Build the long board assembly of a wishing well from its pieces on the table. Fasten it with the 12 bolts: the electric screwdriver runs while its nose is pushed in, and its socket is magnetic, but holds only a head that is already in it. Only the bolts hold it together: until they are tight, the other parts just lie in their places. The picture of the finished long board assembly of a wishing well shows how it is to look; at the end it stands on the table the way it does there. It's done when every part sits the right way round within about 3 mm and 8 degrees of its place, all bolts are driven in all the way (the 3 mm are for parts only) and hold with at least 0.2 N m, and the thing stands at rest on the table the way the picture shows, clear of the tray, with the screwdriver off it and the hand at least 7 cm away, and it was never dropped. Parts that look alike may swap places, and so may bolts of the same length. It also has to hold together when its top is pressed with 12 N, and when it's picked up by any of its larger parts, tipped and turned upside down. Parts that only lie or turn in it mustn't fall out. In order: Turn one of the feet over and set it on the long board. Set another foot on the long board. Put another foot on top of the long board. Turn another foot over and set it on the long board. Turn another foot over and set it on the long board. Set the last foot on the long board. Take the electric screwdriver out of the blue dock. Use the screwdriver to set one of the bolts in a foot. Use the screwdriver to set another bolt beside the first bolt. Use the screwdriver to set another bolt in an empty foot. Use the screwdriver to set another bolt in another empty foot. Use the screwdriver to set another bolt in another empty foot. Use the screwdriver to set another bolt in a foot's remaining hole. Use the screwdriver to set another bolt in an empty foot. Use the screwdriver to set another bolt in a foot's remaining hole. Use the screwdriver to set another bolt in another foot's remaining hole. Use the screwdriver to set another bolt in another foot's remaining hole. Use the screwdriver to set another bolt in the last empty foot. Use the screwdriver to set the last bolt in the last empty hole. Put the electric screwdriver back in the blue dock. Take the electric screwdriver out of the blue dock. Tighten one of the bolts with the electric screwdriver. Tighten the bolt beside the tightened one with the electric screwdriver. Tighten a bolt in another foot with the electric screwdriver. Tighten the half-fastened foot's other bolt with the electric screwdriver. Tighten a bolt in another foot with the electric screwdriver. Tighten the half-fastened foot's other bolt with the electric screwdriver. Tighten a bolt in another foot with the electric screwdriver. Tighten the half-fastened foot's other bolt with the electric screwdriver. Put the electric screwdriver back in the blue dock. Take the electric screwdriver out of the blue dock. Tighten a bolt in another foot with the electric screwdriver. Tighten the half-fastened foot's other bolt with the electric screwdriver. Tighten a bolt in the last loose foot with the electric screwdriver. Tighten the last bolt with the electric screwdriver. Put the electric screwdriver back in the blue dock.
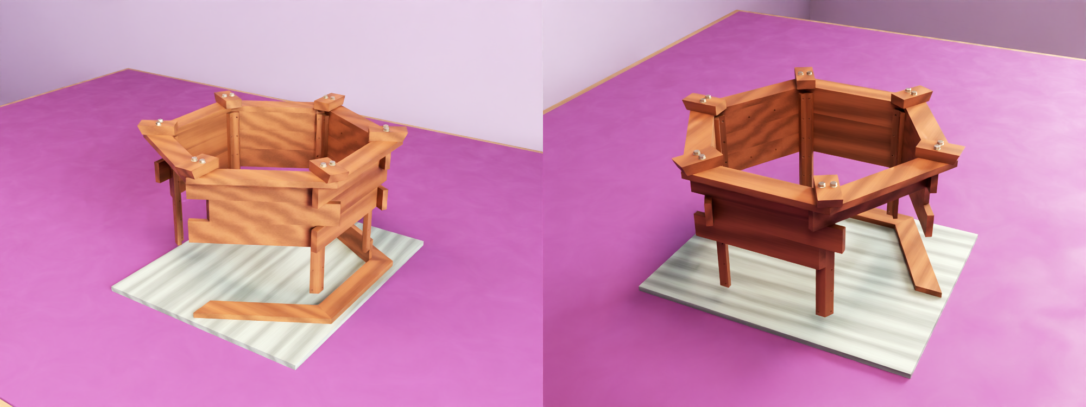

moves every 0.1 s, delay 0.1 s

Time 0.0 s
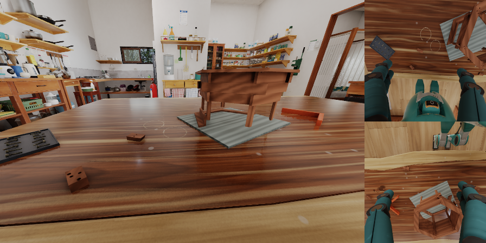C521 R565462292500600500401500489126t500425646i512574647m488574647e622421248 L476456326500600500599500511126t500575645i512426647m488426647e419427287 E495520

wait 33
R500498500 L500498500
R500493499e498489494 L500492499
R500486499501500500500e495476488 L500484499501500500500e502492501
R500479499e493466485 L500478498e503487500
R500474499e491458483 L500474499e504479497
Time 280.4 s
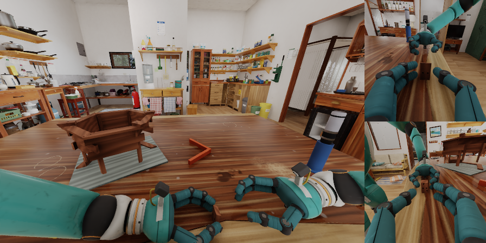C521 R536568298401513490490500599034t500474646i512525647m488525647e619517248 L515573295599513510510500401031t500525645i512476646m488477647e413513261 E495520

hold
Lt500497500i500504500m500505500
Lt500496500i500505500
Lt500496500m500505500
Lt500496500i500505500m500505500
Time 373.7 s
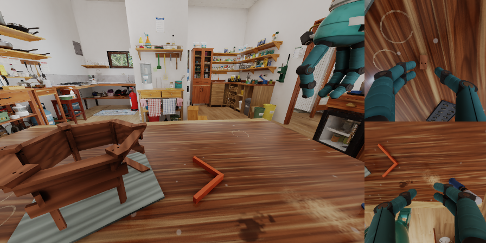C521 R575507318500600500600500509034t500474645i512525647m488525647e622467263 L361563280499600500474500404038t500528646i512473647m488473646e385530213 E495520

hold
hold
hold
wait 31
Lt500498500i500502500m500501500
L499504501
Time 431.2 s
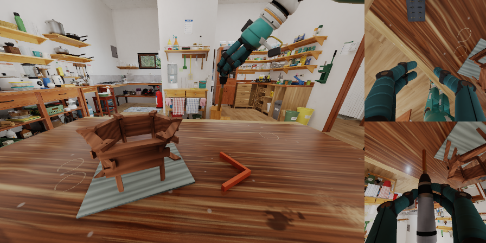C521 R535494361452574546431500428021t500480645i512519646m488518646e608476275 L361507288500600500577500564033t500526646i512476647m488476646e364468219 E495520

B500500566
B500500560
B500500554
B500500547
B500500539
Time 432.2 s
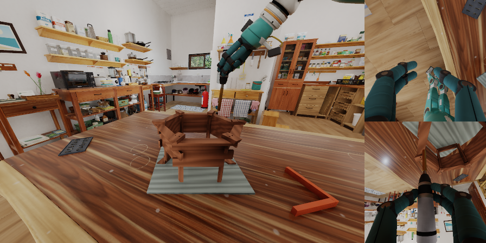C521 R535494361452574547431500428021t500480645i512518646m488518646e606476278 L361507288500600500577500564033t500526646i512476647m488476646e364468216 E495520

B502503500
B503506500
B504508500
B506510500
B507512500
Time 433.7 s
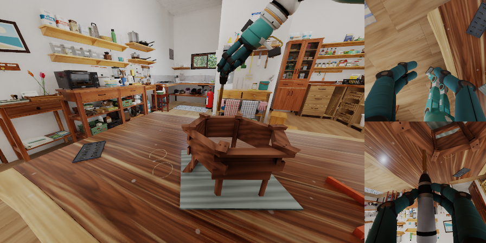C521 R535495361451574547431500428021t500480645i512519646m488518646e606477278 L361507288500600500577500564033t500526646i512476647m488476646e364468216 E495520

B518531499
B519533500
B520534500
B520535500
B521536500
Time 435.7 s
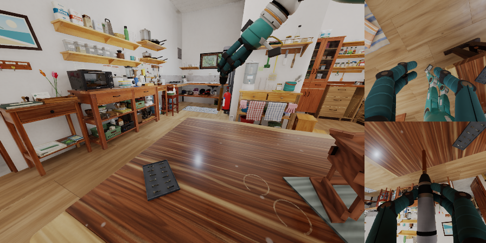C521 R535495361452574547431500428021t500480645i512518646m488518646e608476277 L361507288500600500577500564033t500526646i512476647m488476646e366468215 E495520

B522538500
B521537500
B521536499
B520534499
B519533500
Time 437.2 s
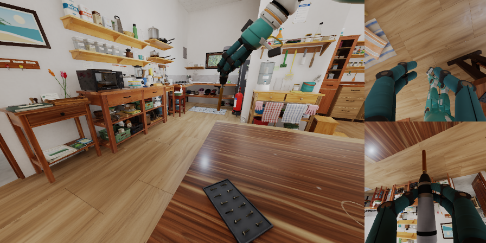C521 R535494361452574547431500428021t500480645i512518646m488518646e607477277 L361507288500600500577500564033t500526646i512476647m488476646e365468215 E495520

B509515500
B508513500
B506511500
B505509500
B504507500
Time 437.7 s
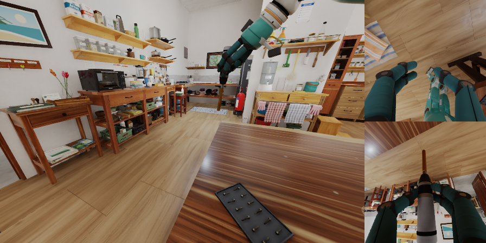C521 R535495361452574546431500428021t500480645i512518646m488518646e607476278 L361507288500600500577500564033t500526646i512476647m488476646e364468215 E495520

B503504500
hold
hold
hold
hold
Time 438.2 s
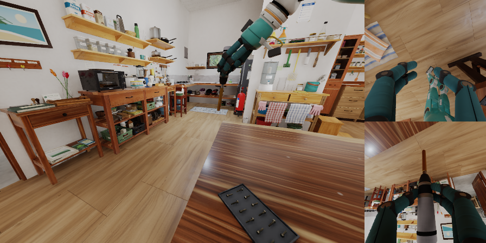C521 R535495361452574547431500428021t500480645i512518646m488518646e606477278 L361507288500600500577500564033t500526646i512476647m488476646e364468216 E495520

hold
hold
hold
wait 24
E493501
E471504
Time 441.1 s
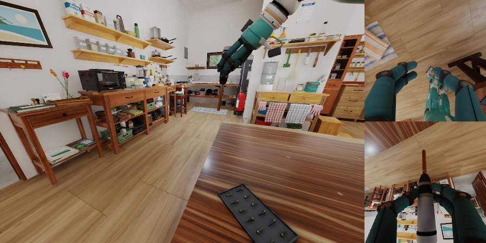C521 R535495361452574547431500428021t500480645i512518646m488518646e606477278 L361507288500600500577500564033t500526646i512476647m488476646e364468216 E495520

E439508
E407512
E388514
E387514
E406512
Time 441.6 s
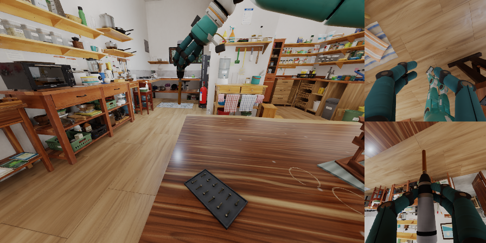C524 R488493365439574528458500409021t500480645i512518646m488518646e582475310 L348506239500600500551500586033t500526646i512476647m488476646e374467171 E475523

E440507
hold
hold
hold
hold
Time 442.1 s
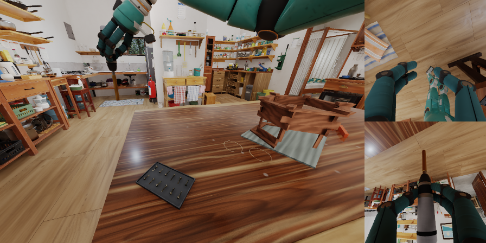C526 R443492354433574506490500400021t500480645i512518646m488518646e550474333 L352505189500600500521500598033t500526646i512476647m488476646e399466134 E456525

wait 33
E512500
E537500
E571500
E602500
E620500
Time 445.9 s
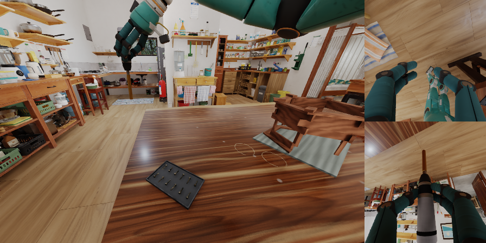C526 R460492360434574515478500403021t500480645i512518646m488518646e563474325 L348505208500600500533500594033t500526646i512476647m488476646e388466147 E464525

E620500
E603500
E571500
hold
hold
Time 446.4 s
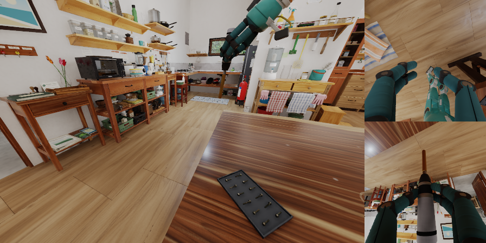C526 R540492360453574548428500431021t500480645i512518646m488518646e608474274 L364505294500600500579500561033t500526646i512476647m488476646e364466221 E497525

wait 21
Ri500479491
hold
hold
hold
hold
hold
hold
hold
hold
hold
hold
hold
hold
hold
hold
hold
R498494499499500500500
R495485498498500501500
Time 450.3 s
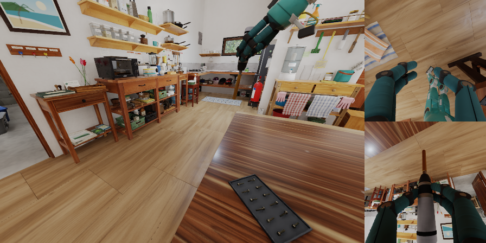C526 R548492358456574551424500435021t500480645i512518646m488518646e610474268 L368505301500600500582500557033t500526646i512476647m488476646e364466229 E500525

R487476495494501501500
R475473490488503502500
R466475485483504502500
R463480480479506500500
R464484477477509499500
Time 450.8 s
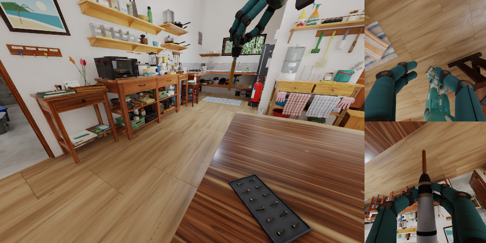C526 R538482353456581539422487439021t500480645i512518646m488518646e602467274 L368505301500600500582500557033t500526646i512476647m488476646e364466229 E500525

R469487476477512497500
R476490476478514494500
R482491477480515493500
R488492478483517492500
R492491478485519490500e482476501
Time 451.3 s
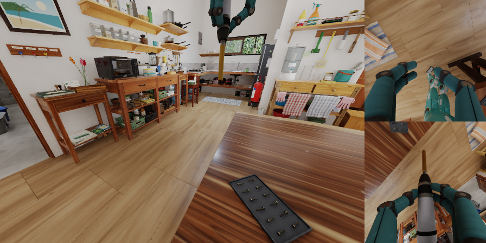C526 R523476339468594512409474467021t500480645i512518646m488518646e584455281 L368505301500600500582500557033t500526646i512476647m488476646e364466229 E500525

R496491480487520490500e487471497
R500490482489521491500e491471494
R502490484492520491500e494473493
R503491487494518492500e495475492
R502491489495516494500
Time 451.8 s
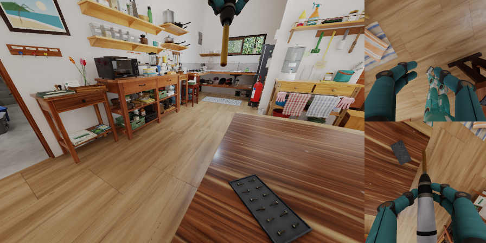C526 R522471329488599498401488508021t500480645i512518646m488518646e577441280 L368505301500600500582500557033t500526646i512476647m488476646e364466229 E500525

R502490490497514495500e497484493
R502493491498512496500
R501490494499509497500e498486494
R501492497499505498500
hold
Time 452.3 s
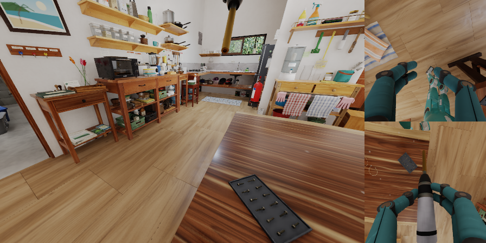C526 R523467324496600495406498533021t500480645i512518646m488518646e575433277 L368505301500600500582500557033t500526646i512476647m488476646e364466229 E500525

hold
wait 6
R500499499
hold
hold
hold
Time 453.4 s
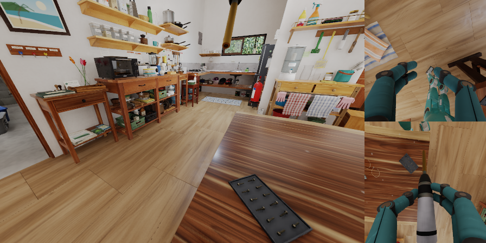C526 R523466323497600494406499534021t500480645i512518646m488518646e575432276 L368505301500600500582500557033t500526646i512476647m488476646e363466229 E500525

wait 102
R499506500500497498500
R497517500500492496500
R495527499500486493500
R493533499501481490500e491509506
R492534498500478489500
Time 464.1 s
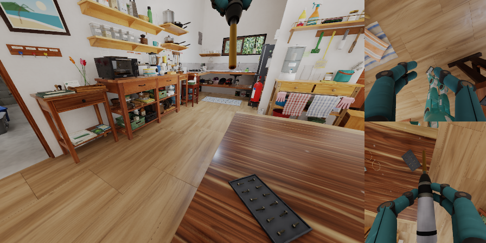C526 R522474323505600495402506519021t500480645i512518646m488518646e574434278 L368505301500600500582500557033t500526646i512476647m488476646e363466229 E500525

R492534497499476490500e487504504
R493535495499475490500
R494536492498474490500e490507504
R495537491497475491500
R494536491497475492500
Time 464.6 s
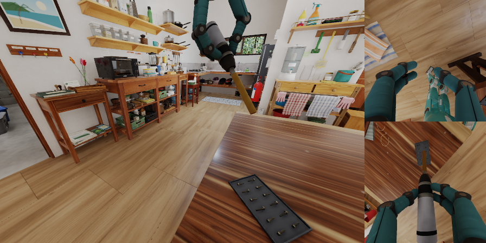C526 R519495320526597500407525473021t500480645i512518646m488518646e568438281 L368505301500600500582500557033t500526646i512476647m488476646e364466229 E500525

R494537489496475492500m500479491
R493538488495474492500
R494537487495475493500e491514505
R494537484494475493500
R494537482494474493500
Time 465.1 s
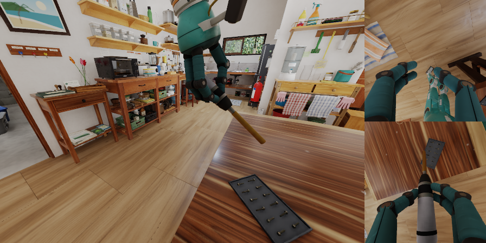C526 R516515314538592508434533432021t500480645i512518646m488518646e563447284 L368505301500600500582500557033t500526646i512476647m488476646e364466229 E500525

R494537481494474494500
R494536480493475495500
R494536479492475495500e490515503
R495535479492475495500
R496533478493475495500
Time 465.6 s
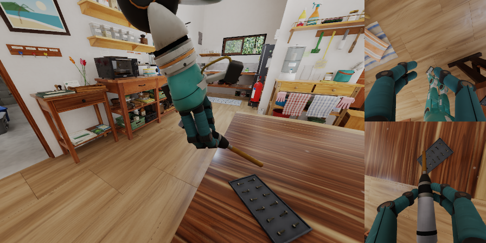C526 R513535304542589516479528406021t500480645i512518646m488518646e558456286 L368505301500600500582500557033t500526646i512476647m488476646e363466229 E500525

R496529478493477496500
R497525479493479497500
R497521481494483498500
R497518484495486498500
R498516489497491499500
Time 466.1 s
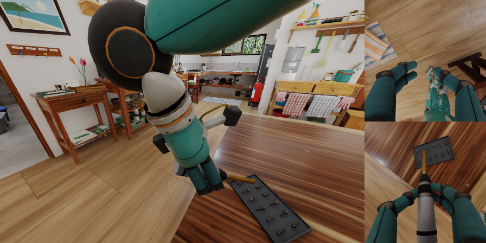C526 R512550293541589522517516403021t500480645i512518646m488518646e555464286 L368505301500600500582500557033t500526646i512476647m488476646e363466229 E500525

R500514495
R500509499
R500503500500500500500
hold
hold
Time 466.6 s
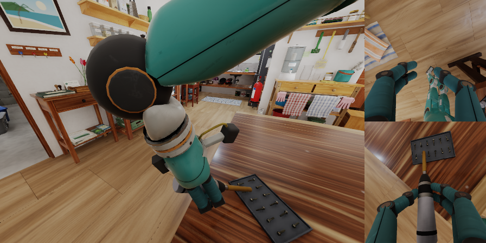C526 R511555291540589523523514404021t500480645i512518646m488518646e553468286 L368505301500600500582500557033t500526646i512476647m488476646e364466229 E500525

hold
hold
hold
hold
hold
hold
hold
hold
hold
hold
hold
hold
hold
hold
hold
hold
hold
hold
hold
hold
hold
hold
hold
hold
hold
hold
hold
hold
hold
hold
hold
hold
hold
hold
hold
hold
Ri500480492
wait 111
R501500501
R505501503
R508502505
R511502506
R511502506
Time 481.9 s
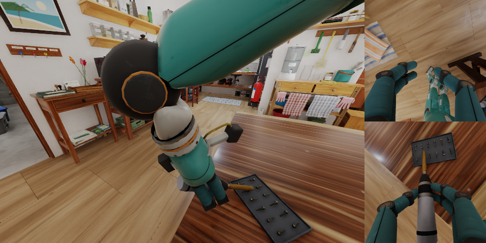C526 R514556293540589523523514404021t500480645i512518646m488518646e555468287 L368505301500600500582500557033t500526646i512476647m488476646e364466229 E500525

R509503506
R507504505
R505503504
R504503502
R504502502
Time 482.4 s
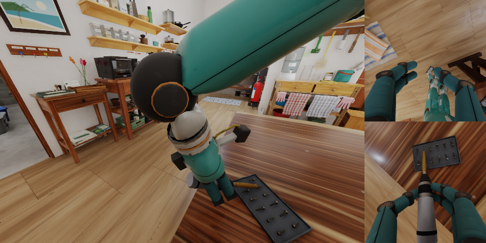C526 R518558295540589523523514404021t500480645i512518646m488518646e559469287 L368505301500600500582500557033t500526646i512476647m488476646e363466229 E500525

R504501501
R503501501
R503501500
R502501501
R501501501
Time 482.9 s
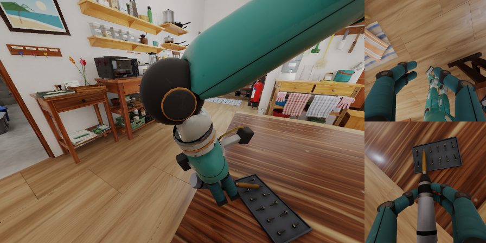C526 R520559296540589523523514404021t500480645i512518646m488518646e561469287 L368505301500600500582500557033t500526646i512476647m488476646e363466229 E500525

R501502500
hold
hold
R500500500
hold
hold
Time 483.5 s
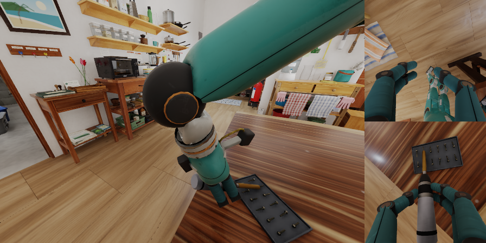C526 R520560296540589523523514404021t500480645i512518646m488518646e561470287 L368505301500600500582500557033t500526646i512476647m488476646e363466229 E500525

hold
hold
hold
hold
hold
hold
R500499500
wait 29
R501499501
hold
R501500501
R501500501
hold
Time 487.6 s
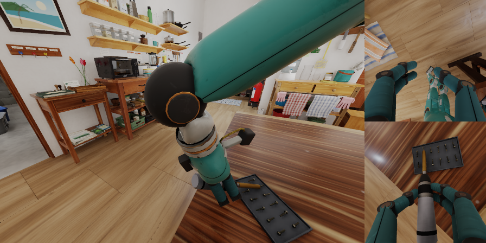C526 R521560297540589523523514404021t500480645i512518646m488518646e561470287 L368505301500600500582500557033t500526646i512476647m488476646e363466229 E500525

R501499501
R502499501
R502499500
R502499500
Re499496500
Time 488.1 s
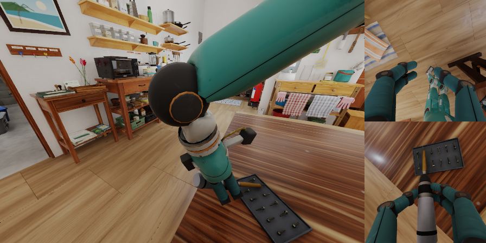C526 R522560297540589523523514404021t500480645i512518646m488518646e562469287 L368505301500600500582500557033t500526646i512476647m488476646e363466229 E500525

hold
R500500500
hold
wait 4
R501500501
R502499501
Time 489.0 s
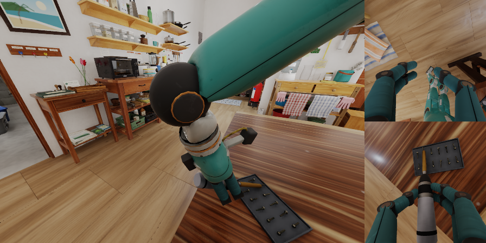C526 R522560297540589523523514404021t500480645i512518646m488518646e562469287 L368505301500600500582500557033t500526646i512476647m488476646e364466229 E500525

Rt500525488
R501500500501500499500
R500502500501500498500
R500503500504501498500
R500504499509504499500
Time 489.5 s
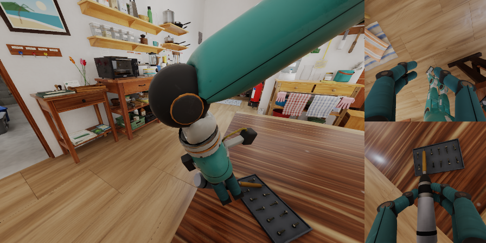C526 R522560297541588523523515404021t500480645i512518646m488518646e561469287 L368505301500600500582500557033t500526646i512476647m488476646e364466229 E500525

R500504499506503498500
R500504500498499496500
R500503501491496494500
R501503502487494494500
R501503501491496495500
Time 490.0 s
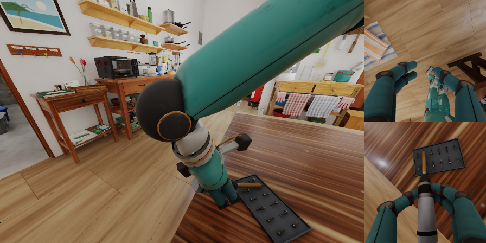C526 R521562297546585525524515404021t500480645i512518646m488518646e557471287 L368505301500600500582500557033t500526646i512476647m488476646e364466229 E500525

R501504500502500497500
R501505499508503498500
R501505499508503498500
R502504500505501498500
R502502501
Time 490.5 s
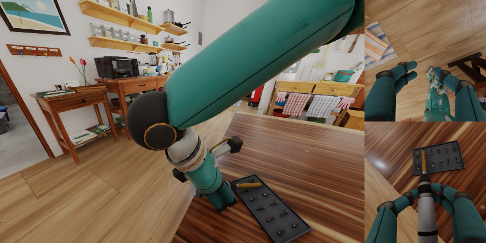C526 R521564297550583524526513404021t500480645i512518646m488518646e553473286 L368505301500600500582500557033t500526646i512476647m488476646e364466229 E500525

R501501501
R500499500
R498498499
R495496499
R493494498
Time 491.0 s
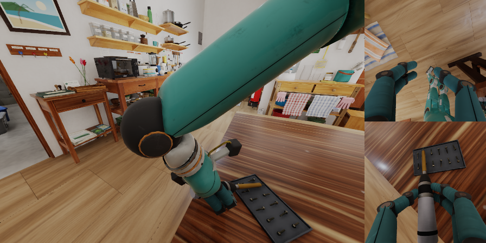C526 R520564296552581527526515405021t500480645i512518646m488518646e551474286 L368505301500600500582500557033t500526646i512476647m488476646e363466229 E500525

R491492496
R490492492t500524489
R490492488
R492494489
R495497494
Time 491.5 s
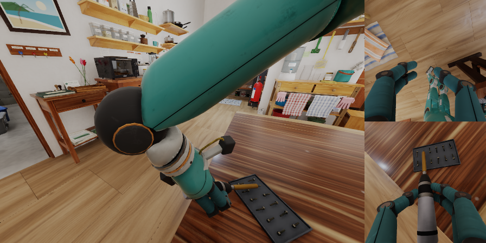C526 R516561293551581527526515405021t500480645i512518646m488518646e548472286 L368505301500600500582500557033t500526646i512476647m488476646e363466229 E500525

hold
hold
hold
hold
hold
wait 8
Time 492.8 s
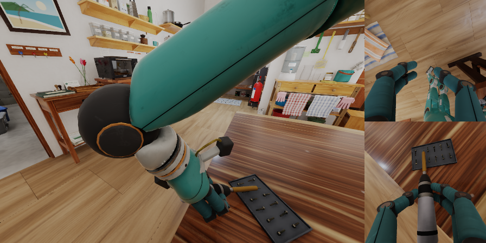C526 R515560292551581527526515405021t500480645i512518646m488518646e547472286 L368505301500600500582500557033t500526646i512476647m488476646e363466229 E500525

hold
hold
hold
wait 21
Rm500479490
Ri500479491
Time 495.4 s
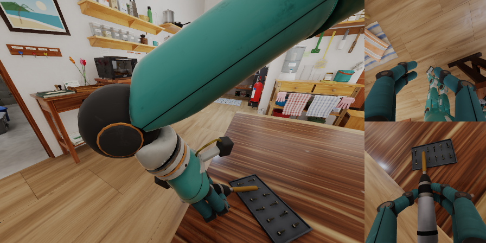C526 R514560292551581527526515405021t500480645i512518646m488518646e547472286 L368505301500600500582500557033t500526646i512476647m488476646e363466229 E500525

hold
hold
Rm500479491
hold
hold
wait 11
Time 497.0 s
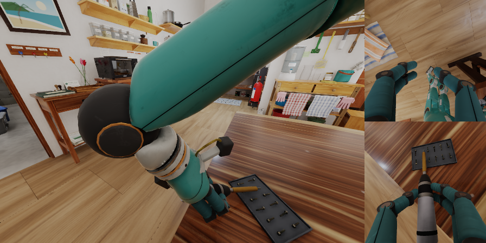C526 R514560292551581527526515405021t500480645i512518646m488518646e547472286 L368505301500600500582500557033t500526646i512476647m488476646e363466229 E500525

hold
hold
hold
hold
hold
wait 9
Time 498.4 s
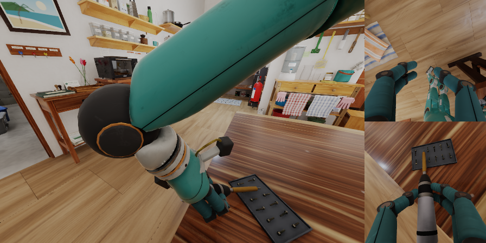C526 R514560292551581527526515405021t500480645i512518646m488518646e547472286 L368505301500600500582500557033t500526646i512476647m488476646e363466229 E500525

hold
hold
hold
hold
hold
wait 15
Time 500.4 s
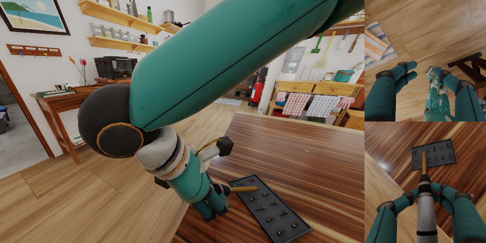C526 R514560292551581527526515405021t500480645i512518646m488518646e547472286 L368505301500600500582500557033t500526646i512476647m488476646e363466229 E500525

hold
hold
hold
hold
hold
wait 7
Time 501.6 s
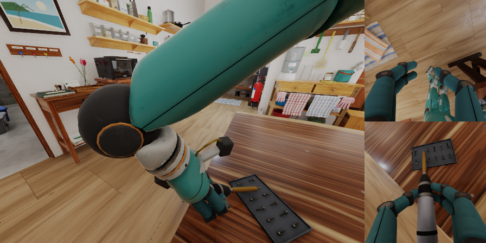C526 R514560292551581527526515405021t500480645i512518646m488518646e547472286 L368505301500600500582500557033t500526646i512476647m488476646e363466229 E500525

hold
hold
hold
hold
hold
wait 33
